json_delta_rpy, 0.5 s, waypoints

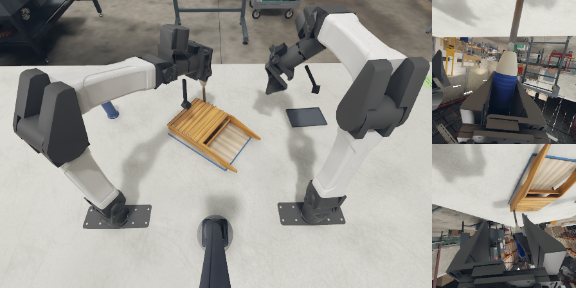R 448 -198 937, 20 62 -76, -96 29 -1, 70. L 495 27 958, 77 -50 -40, 56 83 2, 37. Camera -90 -1 1392, 55 -1 -84, -2 -100 0

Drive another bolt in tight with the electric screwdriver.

{"right": {"position": {"x": -0.3, "y": 0.3, "z": 0.0}, "rotation": {"roll": -0.1, "pitch": 0.2, "yaw": 0.1}}, "left": {"position": {"x": -0.4, "y": 0.3, "z": 3.9}, "rotation": {"roll": -0.2, "pitch": -0.1, "yaw": 0.0}, "grip": 0.36}}
